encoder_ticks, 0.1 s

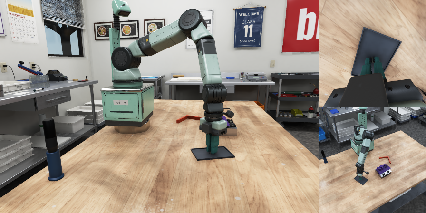R joints 9 63 -26 100 53 30 60, 424 -260 20, 0 0 -100, -76 64 0, 12. Camera 391 -1065 372, -21 95 -22, 98 21 -2
2151,2770,1750,3185,2645,2388,2733,12

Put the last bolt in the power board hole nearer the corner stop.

2150,2754,1746,3194,2638,2395,2729,24
